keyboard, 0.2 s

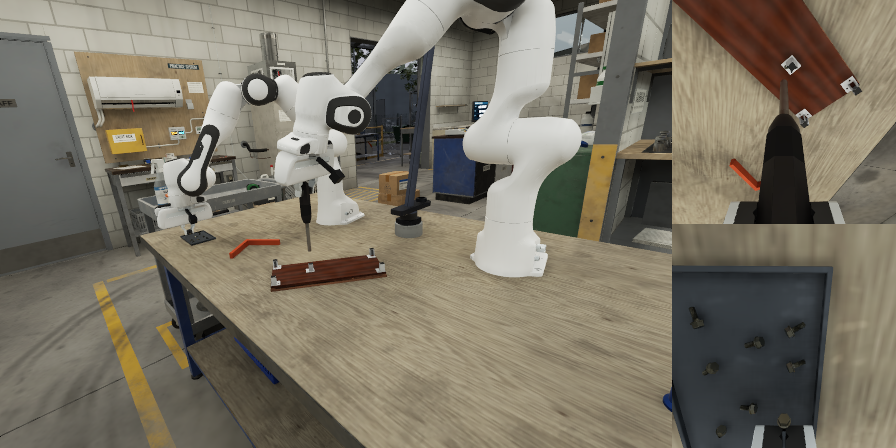R -619 373 1212, 0 100 -1, -76 -1 -66, 2. L -94 163 831, -21 97 14, -56 0 -83, 28. Camera 1168, -2 30 95, 100 7 0

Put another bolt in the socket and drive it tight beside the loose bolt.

R> d22 r13 s14 k3 l2 x2 L> a1 r1 w1 x28
